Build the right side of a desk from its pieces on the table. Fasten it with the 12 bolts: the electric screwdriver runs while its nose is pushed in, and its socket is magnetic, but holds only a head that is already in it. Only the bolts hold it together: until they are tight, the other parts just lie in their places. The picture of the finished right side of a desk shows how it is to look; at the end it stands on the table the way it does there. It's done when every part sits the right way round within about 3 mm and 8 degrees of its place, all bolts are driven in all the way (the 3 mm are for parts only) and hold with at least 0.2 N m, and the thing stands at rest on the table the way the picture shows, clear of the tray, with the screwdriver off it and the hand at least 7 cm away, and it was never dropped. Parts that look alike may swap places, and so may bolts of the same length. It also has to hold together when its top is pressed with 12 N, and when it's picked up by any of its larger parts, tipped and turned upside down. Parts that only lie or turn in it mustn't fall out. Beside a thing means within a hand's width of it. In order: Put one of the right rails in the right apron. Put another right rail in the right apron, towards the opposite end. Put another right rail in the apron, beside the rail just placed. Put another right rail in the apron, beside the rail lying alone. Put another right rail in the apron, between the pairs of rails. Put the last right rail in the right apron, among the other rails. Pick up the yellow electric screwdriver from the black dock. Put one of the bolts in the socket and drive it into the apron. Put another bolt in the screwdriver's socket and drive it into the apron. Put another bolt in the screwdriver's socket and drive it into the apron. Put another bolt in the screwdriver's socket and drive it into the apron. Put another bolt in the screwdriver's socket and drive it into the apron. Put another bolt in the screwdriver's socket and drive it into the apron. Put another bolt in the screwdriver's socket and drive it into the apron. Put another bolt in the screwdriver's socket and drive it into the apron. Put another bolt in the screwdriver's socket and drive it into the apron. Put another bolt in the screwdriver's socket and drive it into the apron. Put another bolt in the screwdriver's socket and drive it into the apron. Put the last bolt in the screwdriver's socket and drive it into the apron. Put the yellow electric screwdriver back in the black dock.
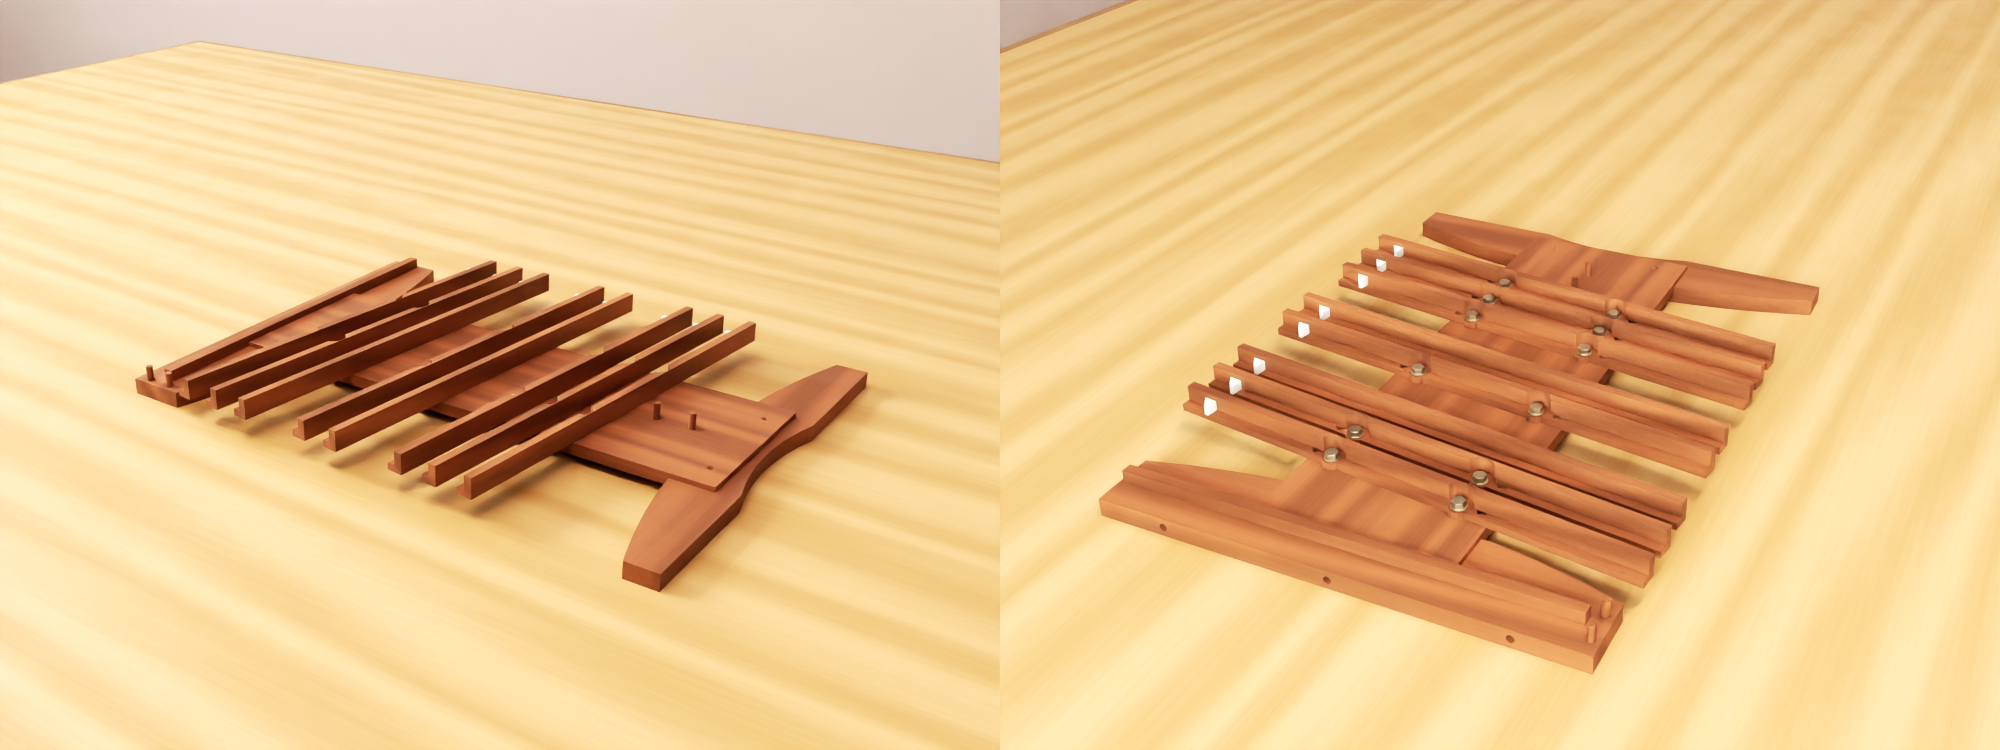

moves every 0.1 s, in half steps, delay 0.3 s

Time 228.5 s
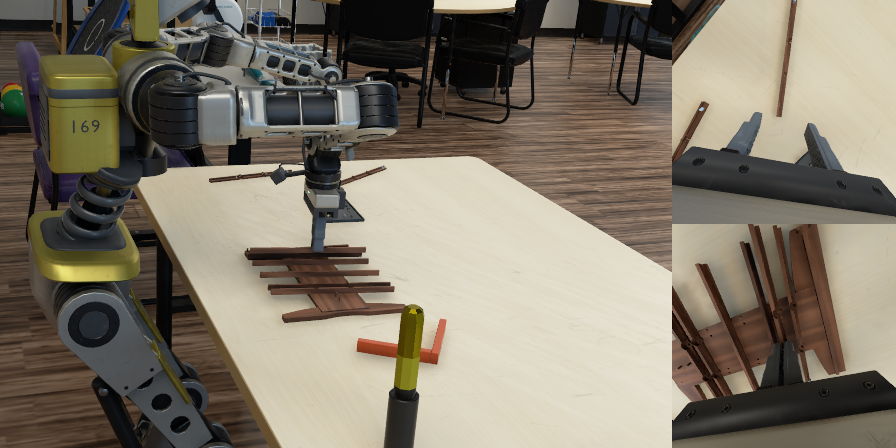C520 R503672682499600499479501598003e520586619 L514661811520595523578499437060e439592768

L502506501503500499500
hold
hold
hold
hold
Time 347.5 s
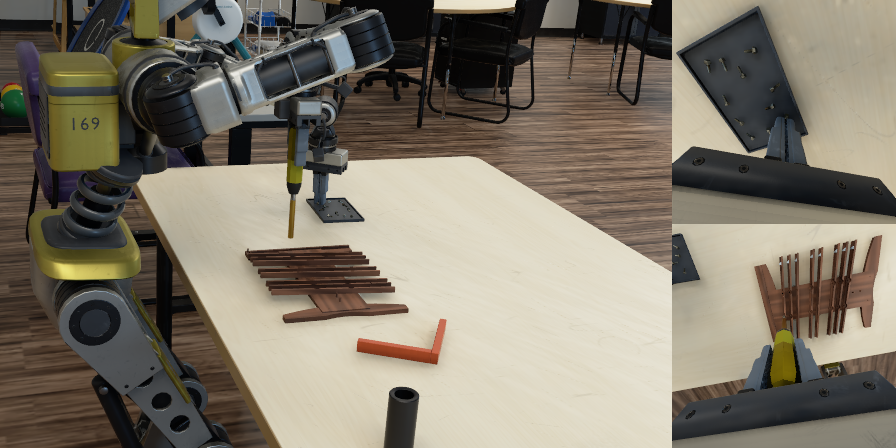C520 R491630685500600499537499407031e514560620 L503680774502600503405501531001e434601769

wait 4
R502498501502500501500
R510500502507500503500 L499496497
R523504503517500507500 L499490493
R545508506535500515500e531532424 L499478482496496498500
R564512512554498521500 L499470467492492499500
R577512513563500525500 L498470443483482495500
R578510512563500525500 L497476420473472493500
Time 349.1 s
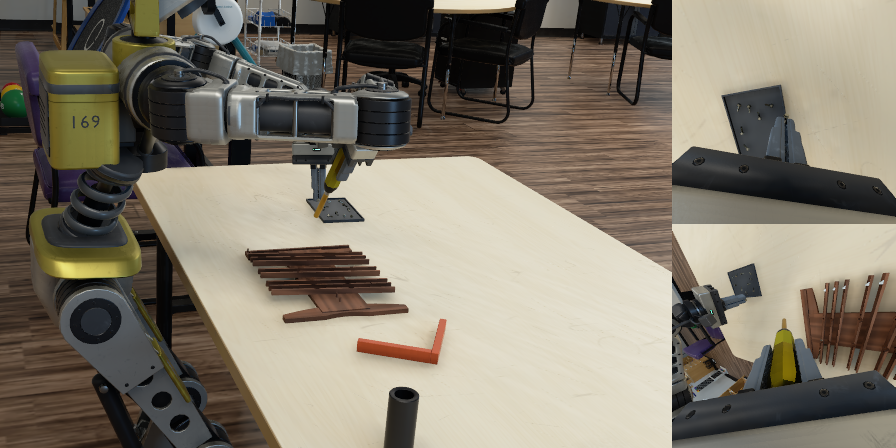C520 R512634689476580556529560426031e522582588 L502672753509598481401511505001e428599771

L496488403458466506500
L498490429468476504500
L498494458479486504500
L499498482490492502500
hold
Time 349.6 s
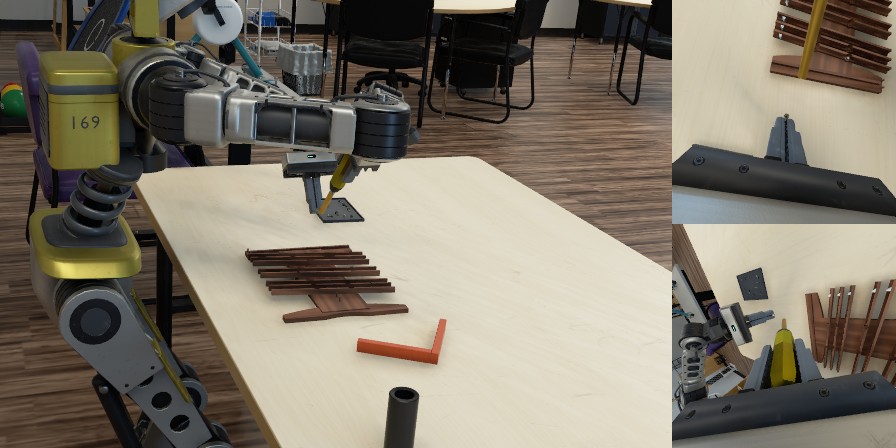C520 R514634690476577559528564429031e522586585 L501669725521583448406503467001e423603772

hold
hold
hold
hold
hold
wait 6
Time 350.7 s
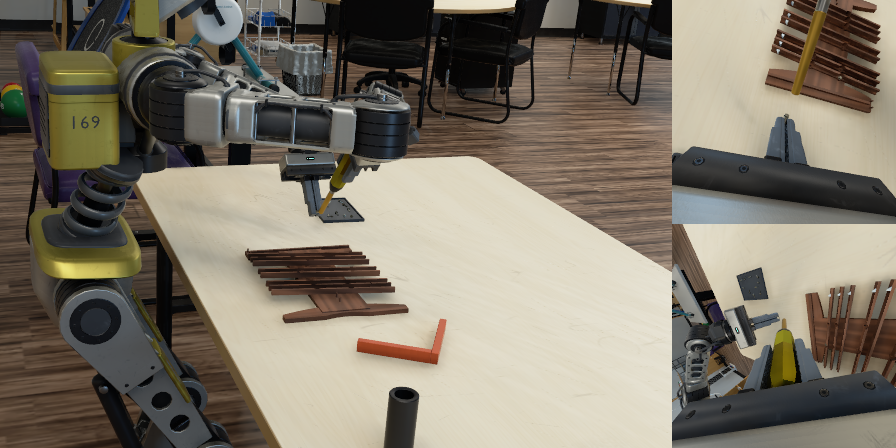C520 R514634690476577559528564428031e522586585 L501668721522580444407499462001e422605772

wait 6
L501500498
L502502494
L502502490
L503500484
L504498480
L504496480
L505496483
L503494488
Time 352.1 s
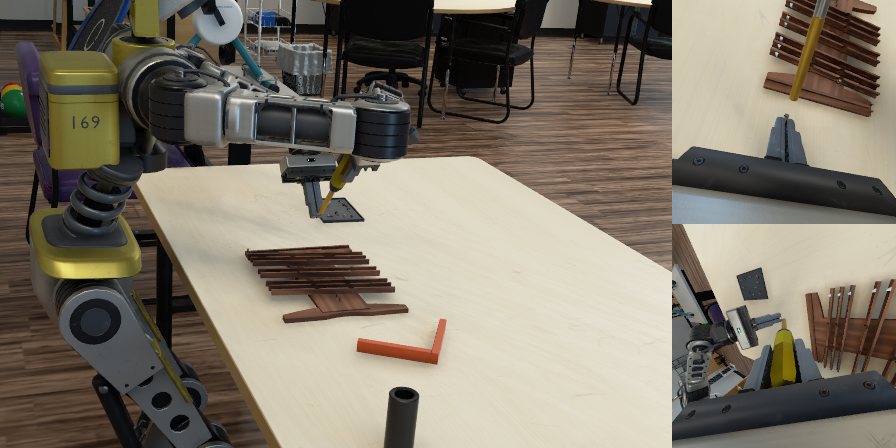C520 R514634690476577559528564428031e522586585 L502668718522580444407499462001e423605771

L502488490
L502486490
L502488490
L502488490
L505488489
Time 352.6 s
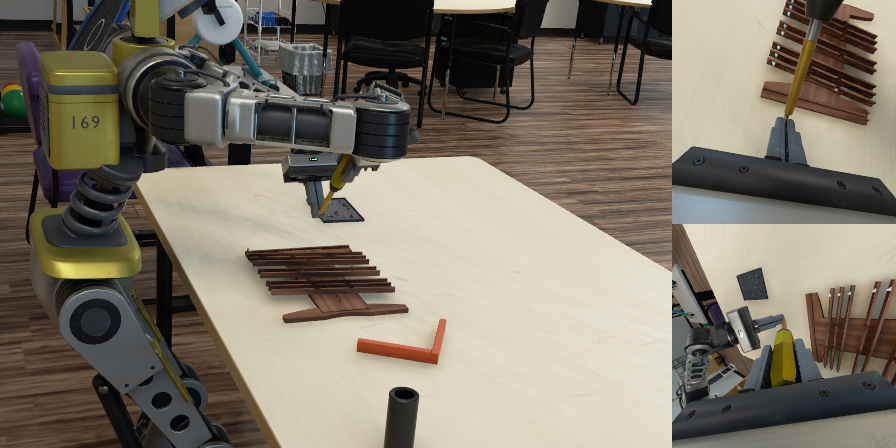C520 R514634690476577559528564428031e522586585 L503666715522580444407500462001e425605771

L506488487
L505488489
R497504503502500501500
hold
L502494494
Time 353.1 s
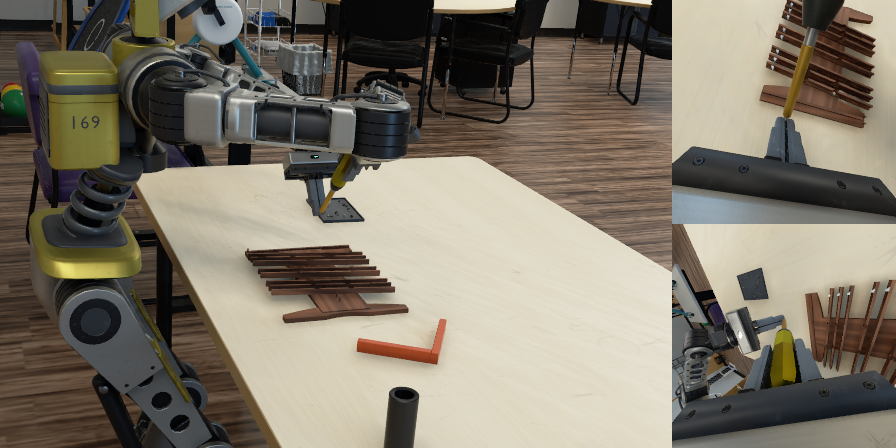C520 R514633689475577559528564428031e522585585 L503665713522581445408499462001e426604771

L502498496
L501500498
L502502501
hold
L500500500
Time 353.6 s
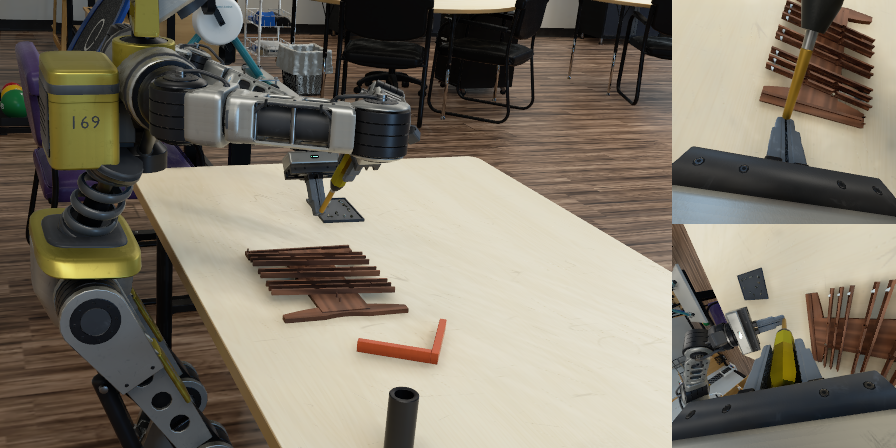C520 R514633689475577559528564429031e522585585 L503665713522581445407499462001e426604771

hold
hold
hold
R500500500
hold
hold
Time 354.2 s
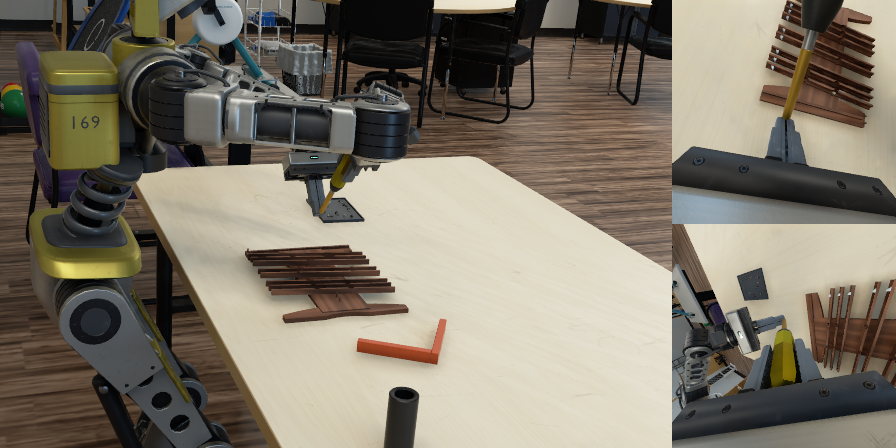C520 R514634690476577560528564429031e522586585 L503665714522580444407499462001e426605771

hold
hold
hold
hold
hold
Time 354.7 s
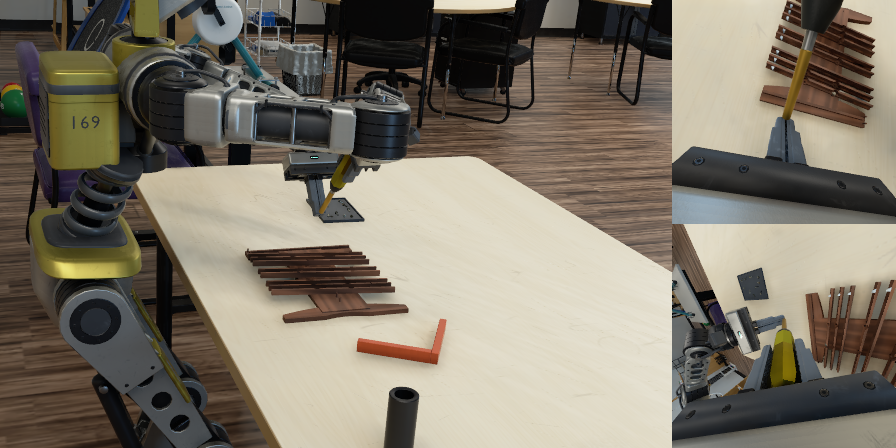C520 R514634689475576560528565429031e522586585 L503665714522580444407499462001e426605771

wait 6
L500500500498500499515
L501502498498500499508
L500502500500500500500
hold
hold
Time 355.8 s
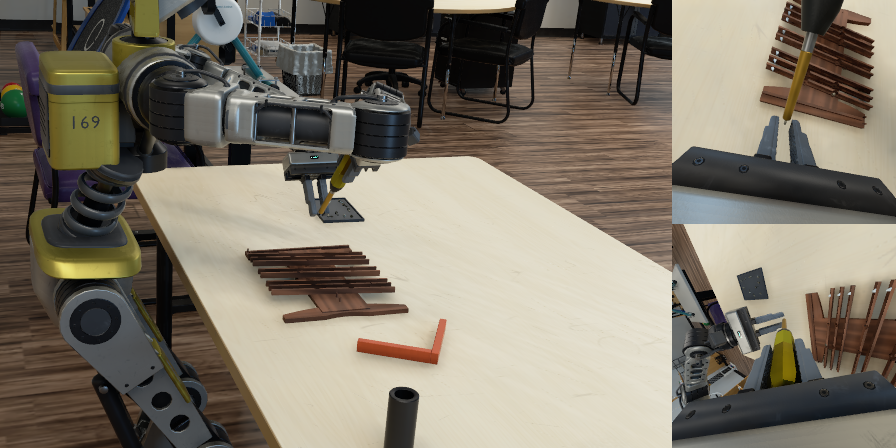C520 R514634690475576560528565429031e522586585 L503665714522580444407500462016e426605771

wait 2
R501496498 L498500504
R502494496 L496498509
R494490493496500498500 L491498511500498500500
R487488490489500495500 L483498510500492500500
R469488487474498489500 L474502495500480500500
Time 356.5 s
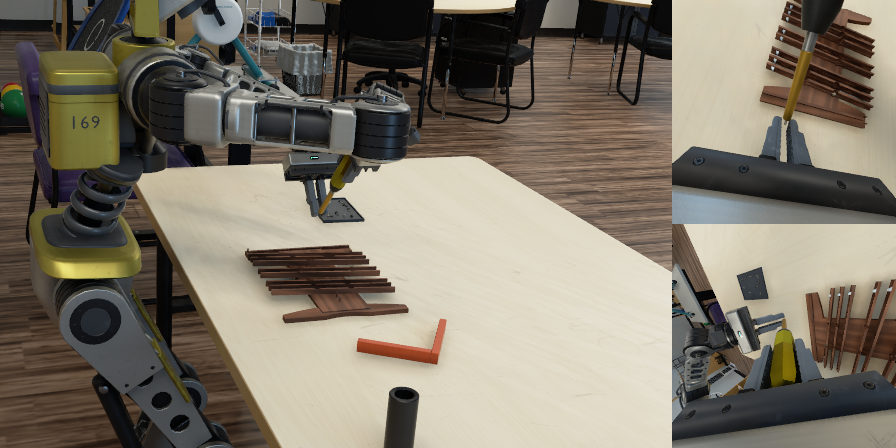C520 R514634689475576560528565429031e522586585 L503666714522580444407500462009e426605771

R448490480457498484500e500424556 L465508474501468498500
R435492479446500479500 L460512457501460498500
R433498480445500476500 L459512443496458498500e469514502
R435502479449500478500 L461514440494458498491
R449502482457502484500 L467516449495462496500
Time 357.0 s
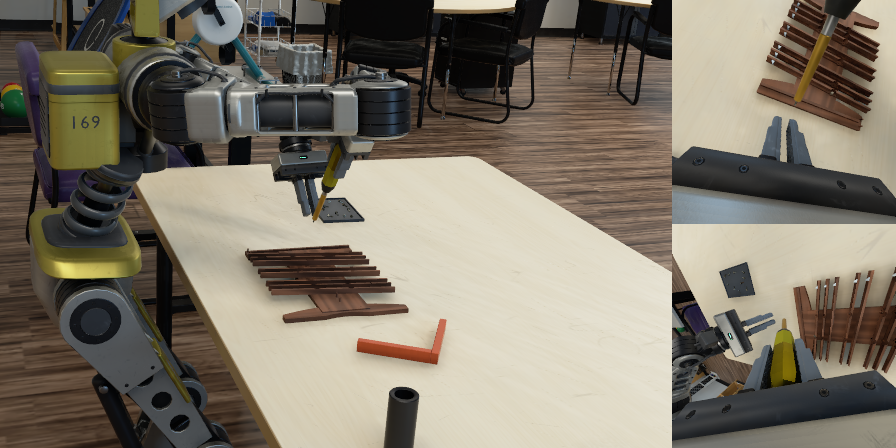C520 R507632686481588543533547418031e522576591 L498666713530580448414500450009e419603773

R464504489470500489500 L475516461495470496500
R483506495485500496500 L487516479496482498500
R494504498 L495512491
R500502500500500500500
L500502500
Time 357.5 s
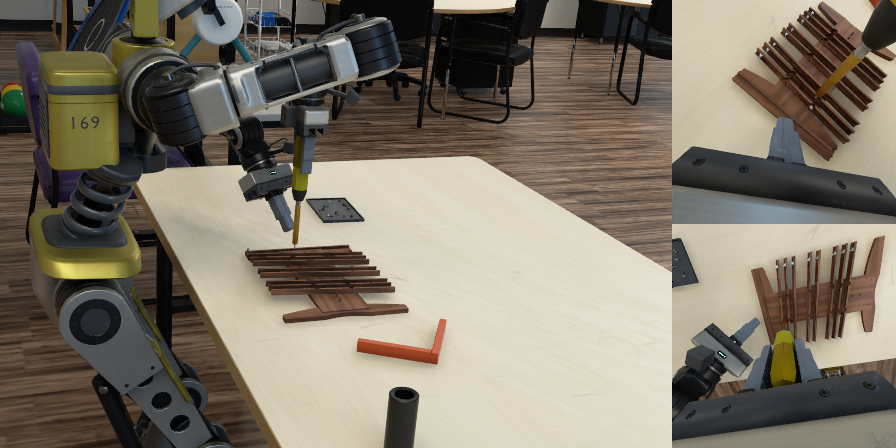C520 R493632681499600502537502407031e516561614 L488670699549577459436500423000e412610771

hold
hold
hold
hold
hold
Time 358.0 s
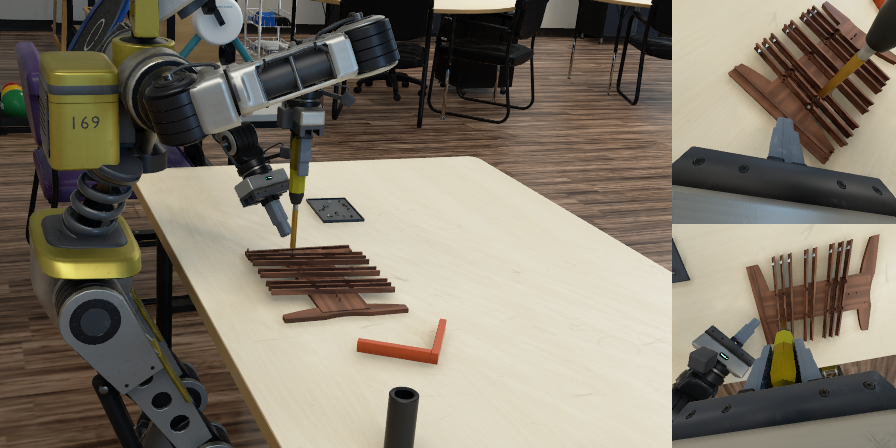C520 R492633681499600500537500407031e516561615 L488672698550577460438499422000e412612771

hold
hold
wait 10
L503502497
R501502498 L508504492
R501506498 L514508488
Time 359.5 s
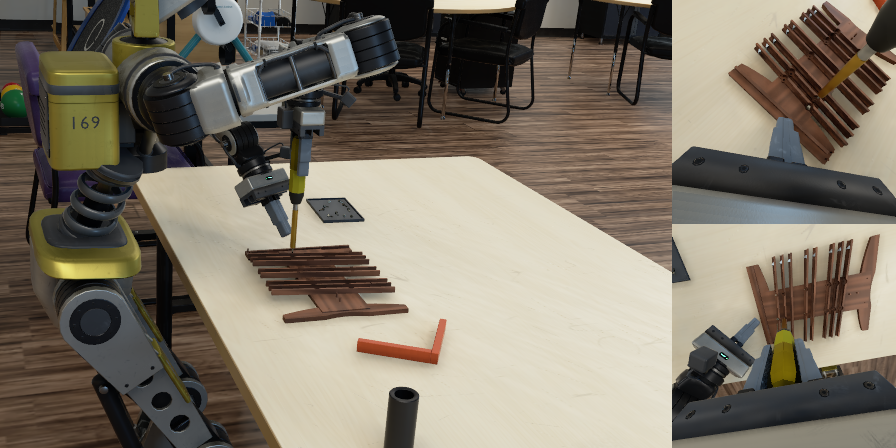C520 R492633681499600500537500407031e516561615 L488672698550577460438500422000e412612771

R503508499 L520512485
R500510500 L520514485
R500512500 L514514487
R498510499 L508510492
R501506498 L503508497
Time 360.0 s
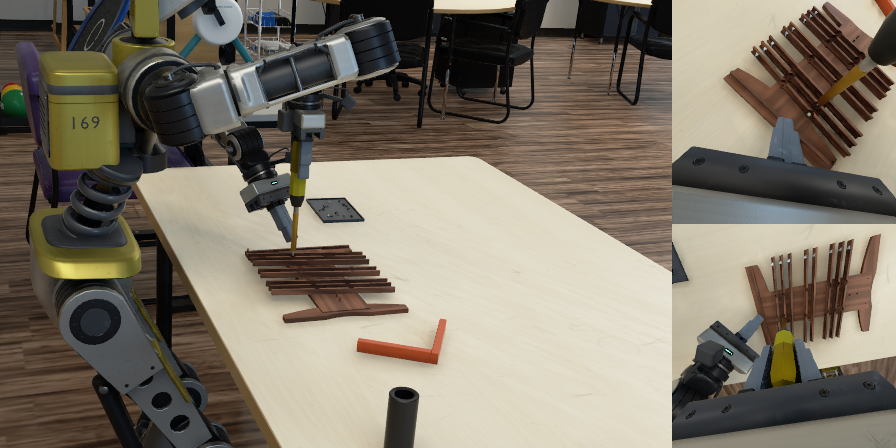C520 R493635680499600500537500407031e516562615 L491674695550577460438500422000e416614769

R501504498 L500506500
hold
hold
hold
R500498500498500499500
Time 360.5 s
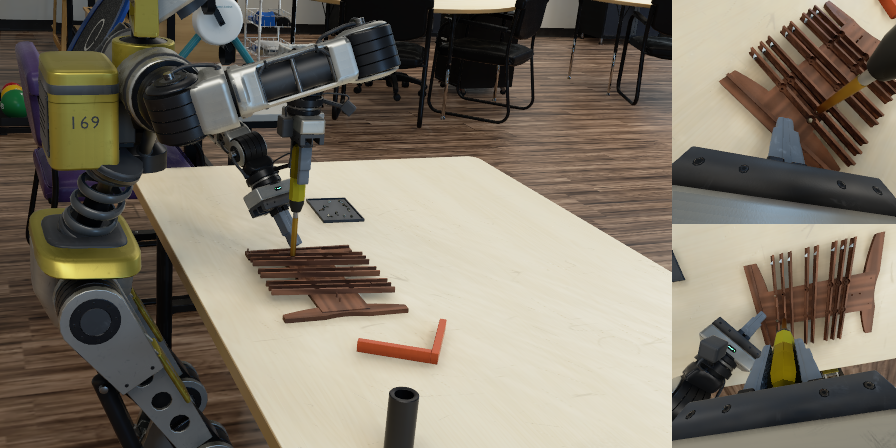C520 R492637680499600500537500407031e517563616 L493676694550577460438500422000e418617768

hold
hold
hold
R501500498
R500502500
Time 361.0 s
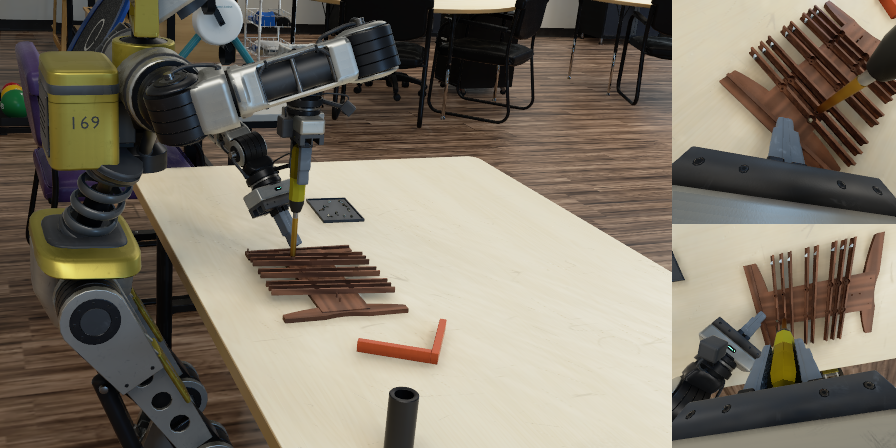C520 R492637680499600500537500407031e517563616 L493676694550577460438500422000e418617768

R500506500
R500510500
R501510498
R500512500
hold
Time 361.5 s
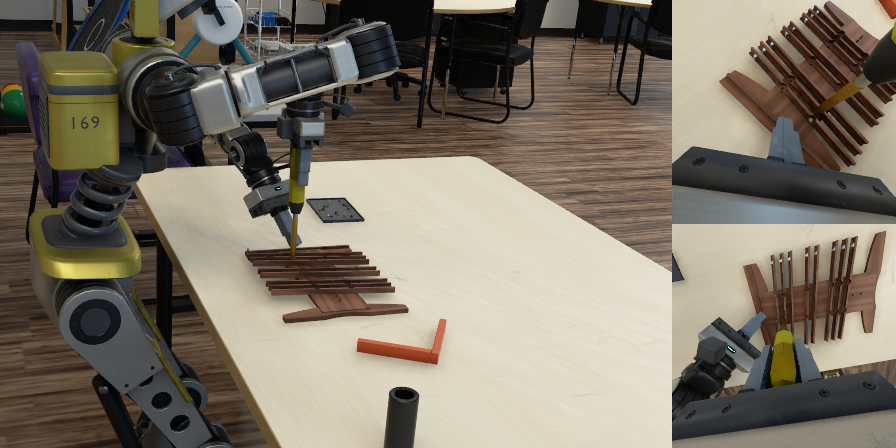C520 R492638680499600500537500407031e517563616 L493676694550577460438500422000e418617768

hold
R501508498
hold
R501510498
hold
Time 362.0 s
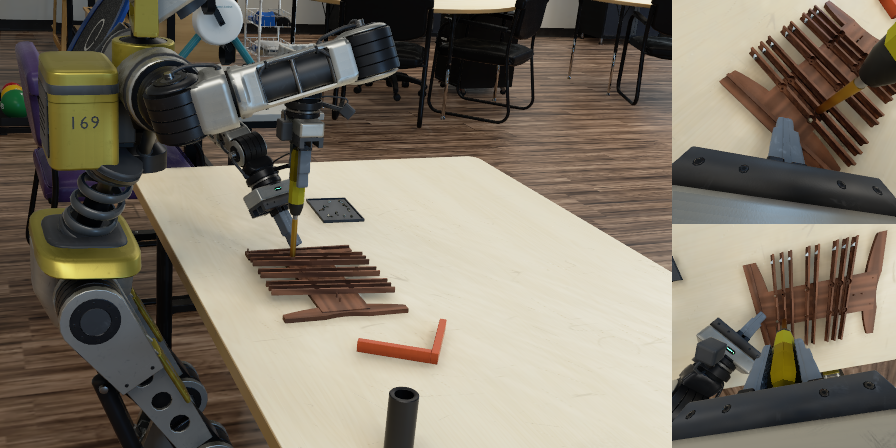C520 R492639681500600499537500407031e517564617 L493676694550577460438500422000e418617768

hold
hold
hold
hold
hold
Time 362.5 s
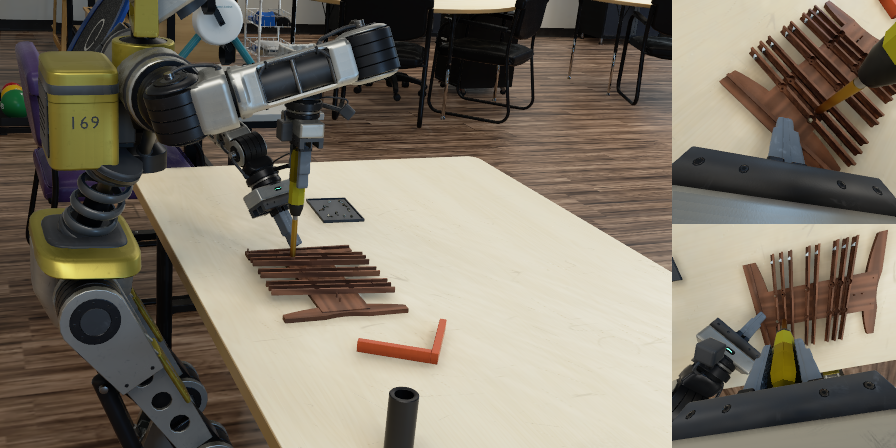C520 R492639681500600500537500407031e517564617 L493676694550577460438500422000e418617768

hold
hold
R501508498
hold
hold
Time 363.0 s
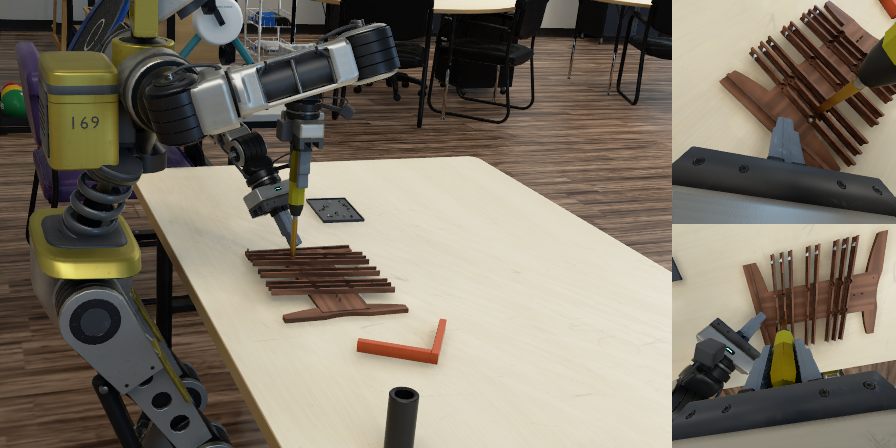C520 R492639681500600500537500407031e517564617 L493676694550577460438500421000e418617768

R501508498
hold
hold
R501510498
hold
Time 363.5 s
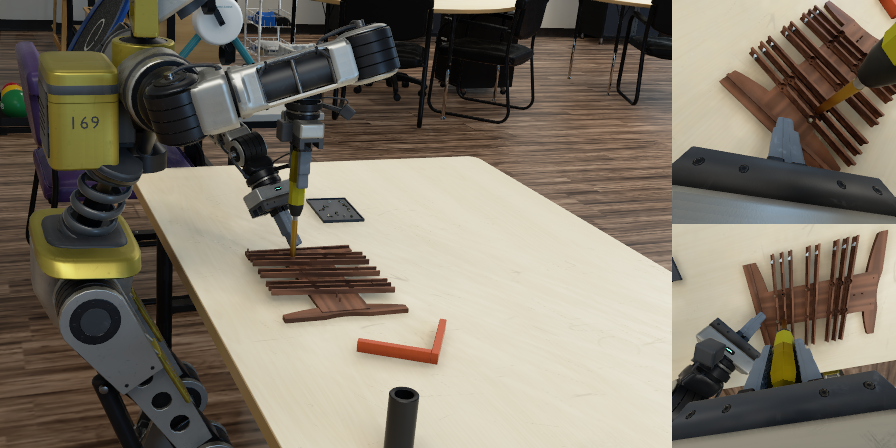C520 R492639681500600500537500407031e517564616 L493676694550577460438500421000e418617768

hold
hold
hold
hold
hold
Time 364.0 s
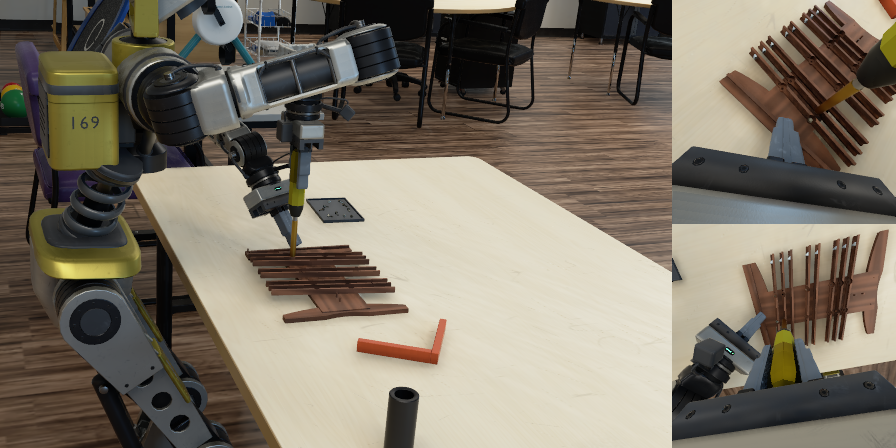C520 R492639681500600500537500407031e517564616 L493676694550577460438500421000e418617768

hold
R501510498
hold
hold
hold
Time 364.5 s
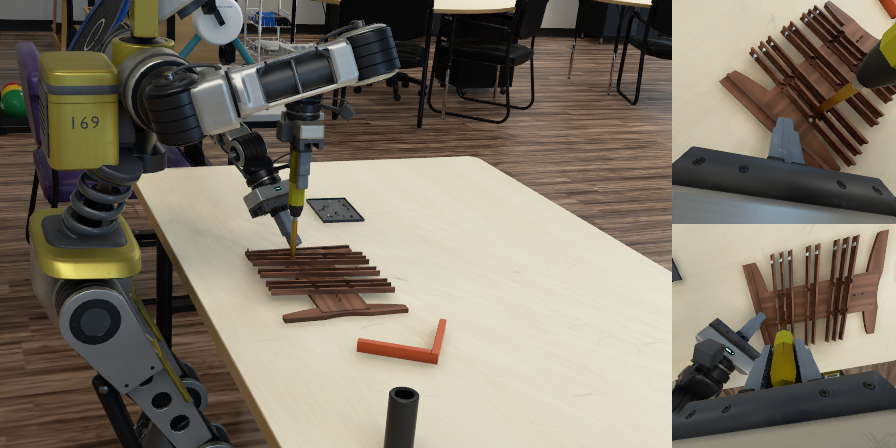C520 R492640681500600500537500407031e517564616 L493676694550577460438500421000e418617768

hold
hold
hold
hold
hold
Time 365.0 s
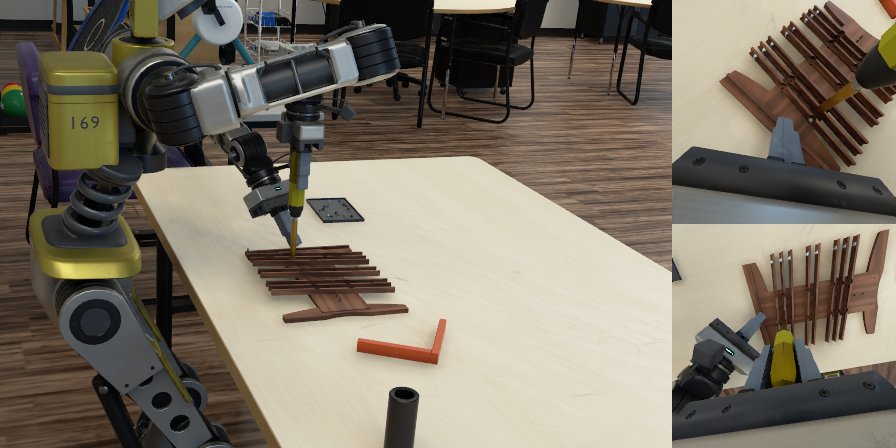C520 R492640680500600500537500407031e517564616 L493676694550577460438500421000e418617768

hold
hold
hold
R501510498
hold
